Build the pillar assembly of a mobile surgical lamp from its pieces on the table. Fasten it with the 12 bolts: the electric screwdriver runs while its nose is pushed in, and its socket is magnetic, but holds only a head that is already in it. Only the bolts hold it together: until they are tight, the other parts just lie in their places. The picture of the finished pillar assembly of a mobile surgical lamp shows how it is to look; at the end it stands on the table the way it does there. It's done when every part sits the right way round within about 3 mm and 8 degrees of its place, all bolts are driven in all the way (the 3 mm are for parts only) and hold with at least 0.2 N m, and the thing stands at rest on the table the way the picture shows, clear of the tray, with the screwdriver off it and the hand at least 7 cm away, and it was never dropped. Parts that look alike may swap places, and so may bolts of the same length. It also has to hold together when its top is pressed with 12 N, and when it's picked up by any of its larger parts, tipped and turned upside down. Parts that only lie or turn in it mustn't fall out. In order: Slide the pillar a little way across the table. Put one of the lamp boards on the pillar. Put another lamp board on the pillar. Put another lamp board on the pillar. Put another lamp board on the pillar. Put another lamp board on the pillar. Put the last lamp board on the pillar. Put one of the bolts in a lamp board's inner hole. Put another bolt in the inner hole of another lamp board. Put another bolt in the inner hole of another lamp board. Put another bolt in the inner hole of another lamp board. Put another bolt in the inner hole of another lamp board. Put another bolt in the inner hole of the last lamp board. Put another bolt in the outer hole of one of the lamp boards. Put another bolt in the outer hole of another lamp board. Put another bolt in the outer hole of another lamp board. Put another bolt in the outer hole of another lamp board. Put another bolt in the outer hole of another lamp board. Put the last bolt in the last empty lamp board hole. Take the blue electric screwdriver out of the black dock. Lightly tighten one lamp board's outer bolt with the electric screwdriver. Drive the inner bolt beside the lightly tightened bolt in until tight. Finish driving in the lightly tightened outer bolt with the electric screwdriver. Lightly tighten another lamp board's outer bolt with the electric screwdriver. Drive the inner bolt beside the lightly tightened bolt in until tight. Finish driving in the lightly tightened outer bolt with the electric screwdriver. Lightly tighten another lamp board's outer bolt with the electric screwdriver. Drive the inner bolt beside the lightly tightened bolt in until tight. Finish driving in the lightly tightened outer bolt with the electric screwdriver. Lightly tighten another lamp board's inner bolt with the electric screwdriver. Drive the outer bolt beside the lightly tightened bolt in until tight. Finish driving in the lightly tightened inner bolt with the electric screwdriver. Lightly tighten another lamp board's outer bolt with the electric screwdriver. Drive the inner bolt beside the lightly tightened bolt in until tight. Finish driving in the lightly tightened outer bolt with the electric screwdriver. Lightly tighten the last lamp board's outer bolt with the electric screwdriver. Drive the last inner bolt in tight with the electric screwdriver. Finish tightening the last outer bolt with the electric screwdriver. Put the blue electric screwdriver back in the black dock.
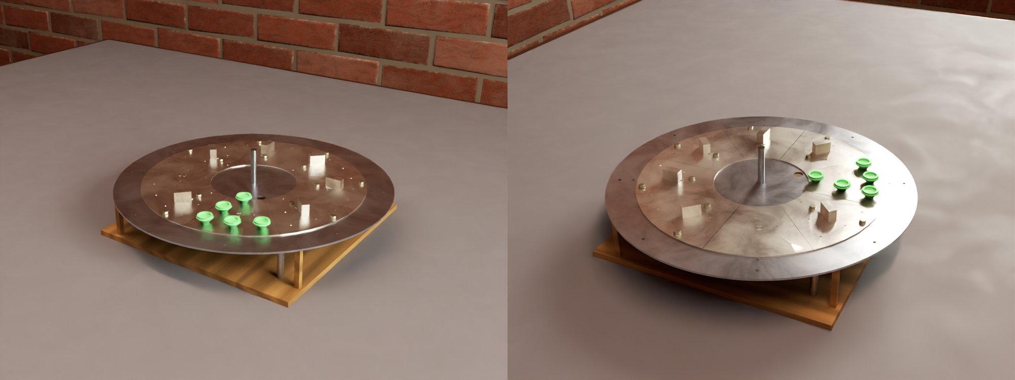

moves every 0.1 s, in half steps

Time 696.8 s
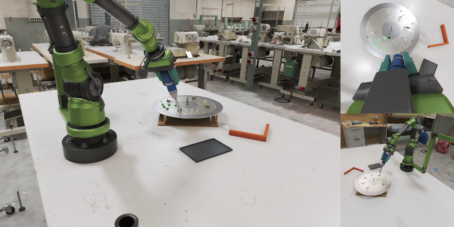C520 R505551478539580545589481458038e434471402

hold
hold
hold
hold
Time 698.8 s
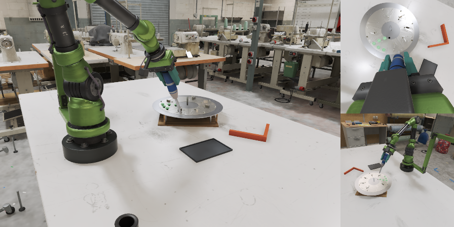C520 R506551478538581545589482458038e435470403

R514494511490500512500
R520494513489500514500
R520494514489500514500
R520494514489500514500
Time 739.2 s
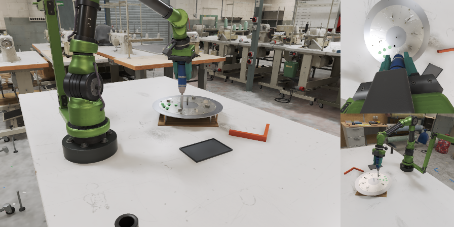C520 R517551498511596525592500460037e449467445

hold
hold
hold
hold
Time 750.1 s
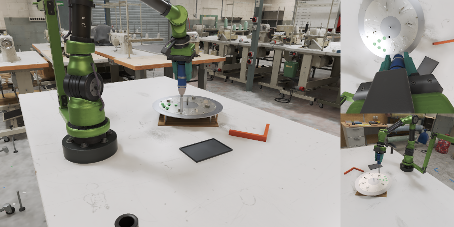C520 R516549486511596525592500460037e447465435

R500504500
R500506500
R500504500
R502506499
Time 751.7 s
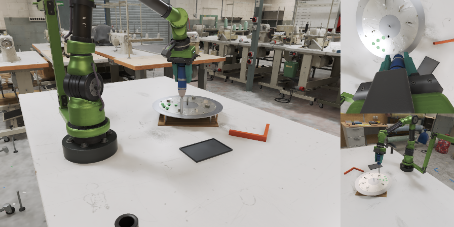C520 R516551486511596524592500460037e447466437

hold
hold
hold
hold
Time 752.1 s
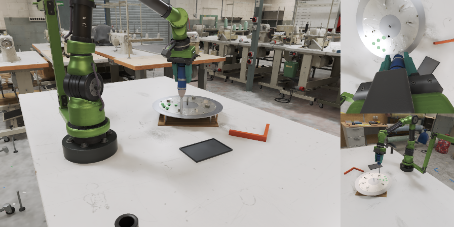C520 R516551486510596525592501460037e447466437

hold
hold
hold
hold
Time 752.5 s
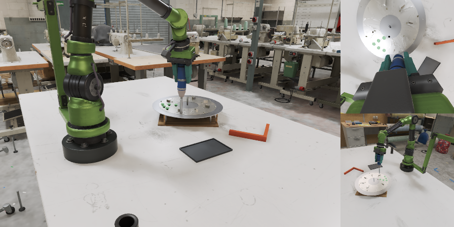C520 R516552486510596525592501460037e447466437

hold
hold
hold
hold
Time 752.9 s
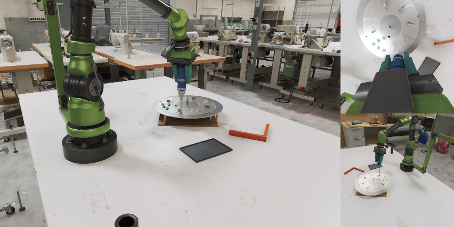C520 R516552486510596525592501460037e447466437

hold
hold
hold
hold
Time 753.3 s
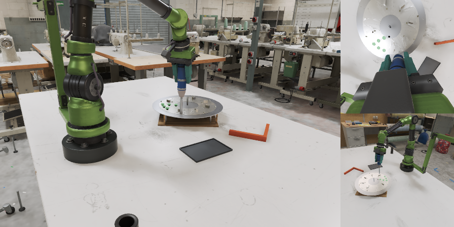C520 R516552486510596525592501460037e447466437

hold
hold
hold
hold
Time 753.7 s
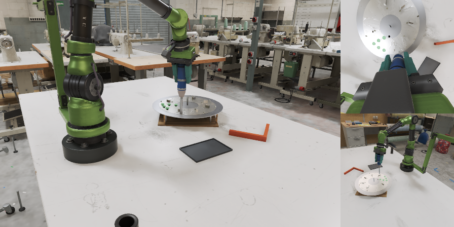C520 R516552486510596525592501460037e447466437

hold
hold
hold
hold
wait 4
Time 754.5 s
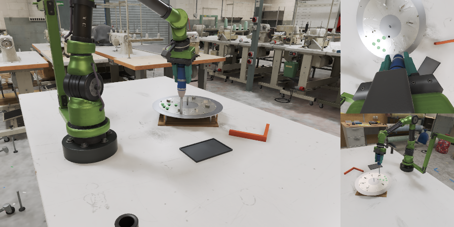C520 R516552486510596525592501460037e447466437

hold
hold
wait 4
R502502499
R502496499
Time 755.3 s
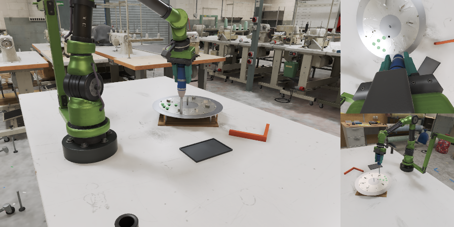C520 R516552486510596525592501460037e447466437

R500494500
R500496500
R500494500
R502492499
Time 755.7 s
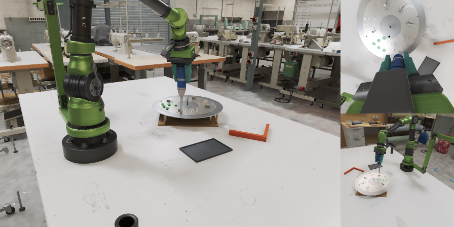C520 R516551486511596525592500460037e447466436

hold
R502494499
hold
R499498503
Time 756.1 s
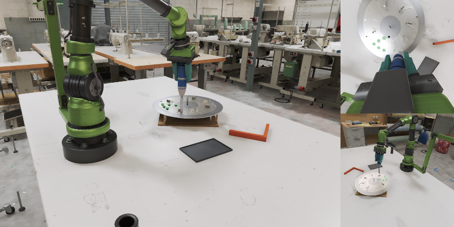C520 R516550486511596525592500460037e447465436

hold
R500498500
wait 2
R498498501
hold
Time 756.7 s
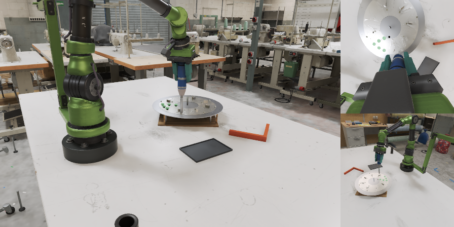C520 R516550486511596525592500460037e447465436

R500496500
R501494497
hold
hold
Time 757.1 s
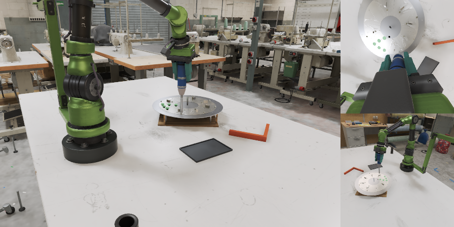C520 R516550486511596525592500460037e447465435

hold
hold
R500498500
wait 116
R500496500
R500492500
R504486500500502500500
R516482501500504500500
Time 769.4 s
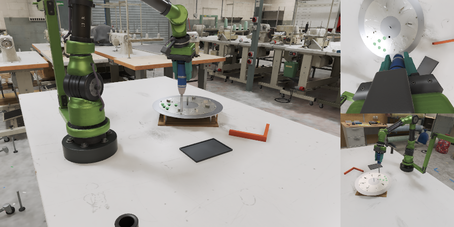C520 R516548486511596525591500460037e446465435

R531484500500508500500
R549490500500514500500
R563496501500518500500
R565498501500520500500
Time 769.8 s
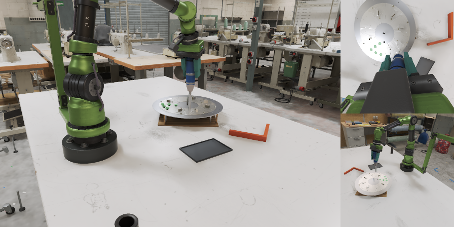C520 R526546486513596524587500451037e451467443

R565496501500520500500
R563498501499518498500
R555500500499516498500
R536502500502510499500
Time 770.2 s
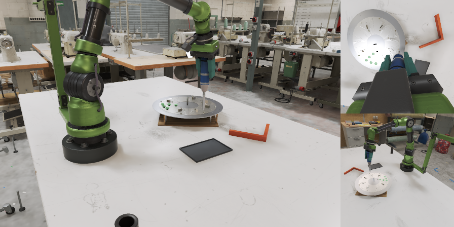C520 R539546486516596522580500440037e458470452

R518502500502506499500
R506500499
hold
hold
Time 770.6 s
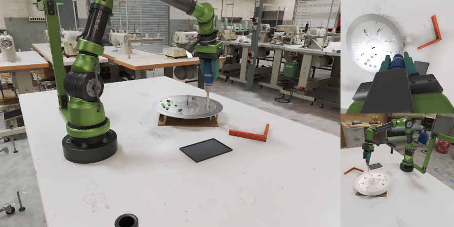C520 R542547486517596522578500438037e459471453

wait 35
R500500500
R505500497503500505500
R511502495506500513500
R516504492512500521500
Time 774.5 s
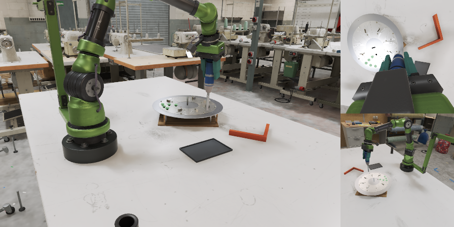C520 R543547486513596524578505438037e462472454

R518506491517500525500
R518510491516500523500
R516512492513500518500
R509510496508500512500
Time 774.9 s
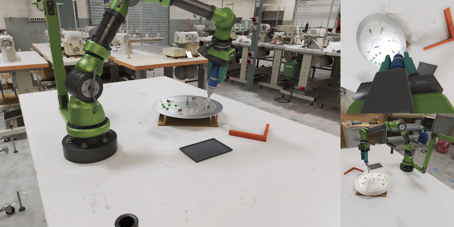C520 R547550484497594535576525440037e473477456

R501504497
R497500499
R499500498
hold
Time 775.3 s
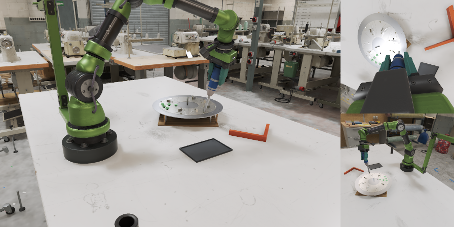C520 R547551483495593536575527440037e475478456

hold
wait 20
R500502500
R500506500
R500506500
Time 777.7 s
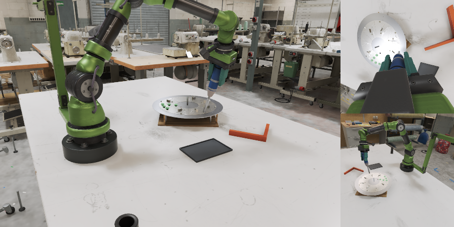C520 R547551483495593536575527440037e475478456

hold
hold
hold
hold
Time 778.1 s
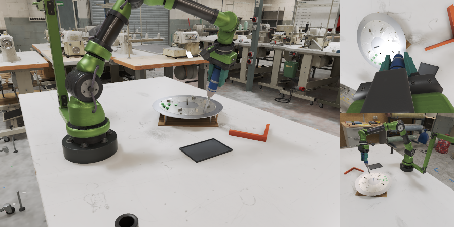C520 R547552483495593536575527440037e475478456

hold
hold
hold
hold
hold
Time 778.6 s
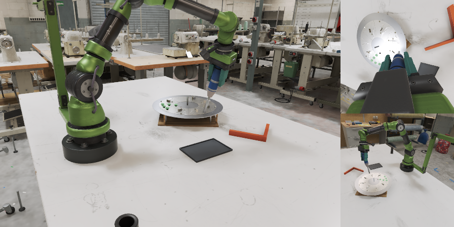C520 R547552483495593536575527440037e475478456

hold
hold
hold
hold
R498498501499500498500
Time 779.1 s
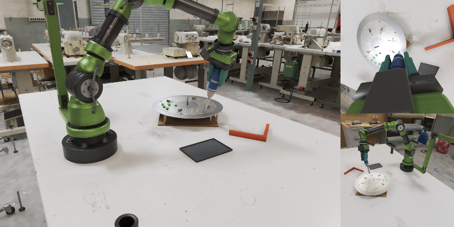C520 R547552483495593536575527440037e475478456

R492496506495500494500
R485494510491500487500
R481494511490500485500
R483496511490500485500
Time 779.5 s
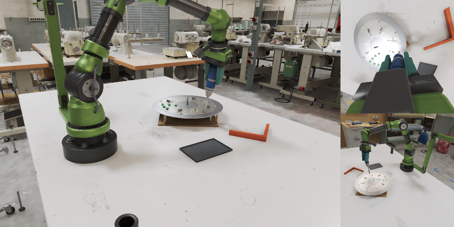C520 R544551485503595531577518438037e469475456

R481496511490500485500
R481496511490500485500
R481498511491500487500
R483500511492500488500
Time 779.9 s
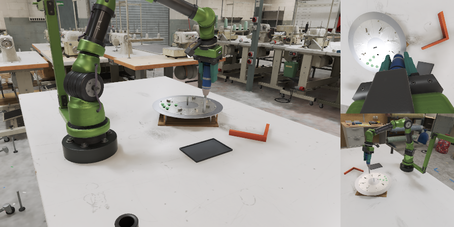C520 R541550487513596524578506437037e460472454

R490500507495500494500
hold
hold
hold
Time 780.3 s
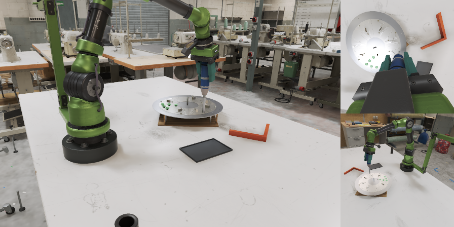C520 R539550489517596521578500437037e459471454

hold
hold
hold
hold
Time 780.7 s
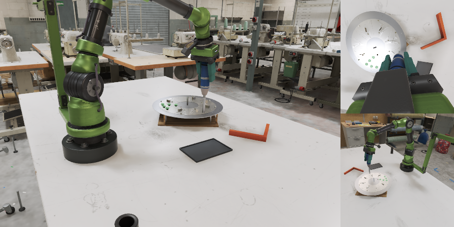C520 R539550489517596521578500437037e459471454

hold
hold
hold
hold
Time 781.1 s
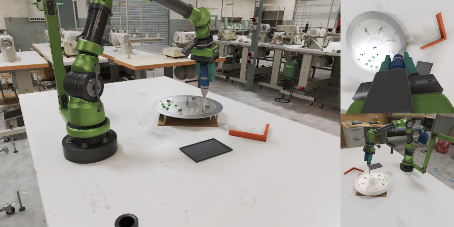C520 R539550489517596521578500437037e459471454

hold
hold
hold
hold
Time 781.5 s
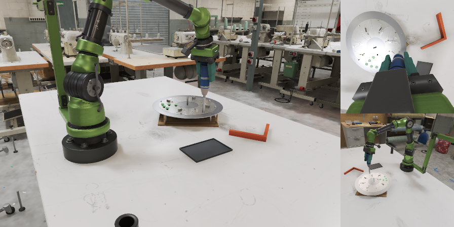C520 R539550489517596521578500437037e459471454

hold
hold
R502502499
R503506501
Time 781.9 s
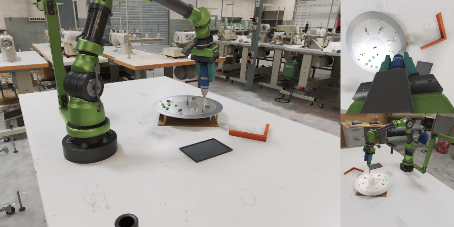C520 R539550489517596521578500437037e459471454

R501508502
R500508500501500497500
R500510500
hold
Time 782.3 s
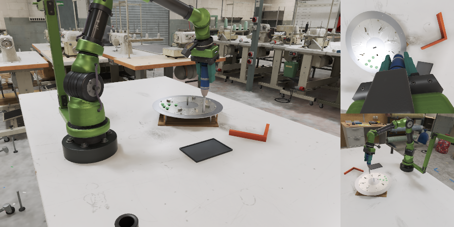C520 R539551489517596521578500438037e459471454

R500508500
hold
hold
hold
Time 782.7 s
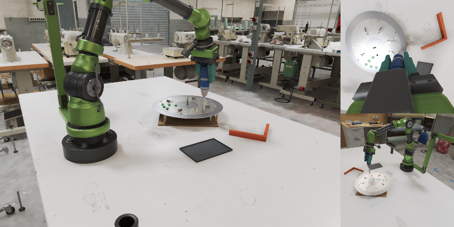C520 R539551489517596522578500438037e459471454

hold
hold
hold
hold
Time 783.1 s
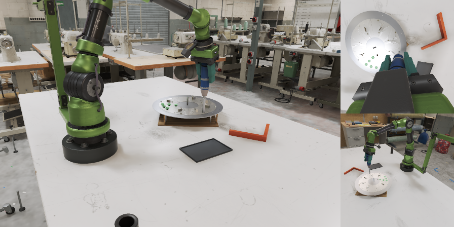C520 R539551489517596522578500438037e459471454

hold
hold
hold
R500502500
